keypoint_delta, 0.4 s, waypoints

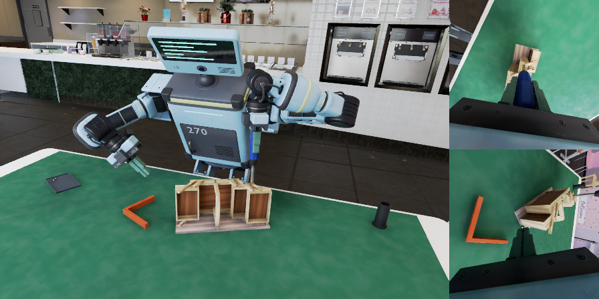R -254 460 902, 68 73 -3, 73 -68 -3, 2. L 109 349 886, 1 100 0, 13 0 -99, 28. Base. Camera 1386, 1 38 93, 100 -3 0

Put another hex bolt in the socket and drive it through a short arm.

R580477480515486528504495510 L500505500496500528504500472 B500500500
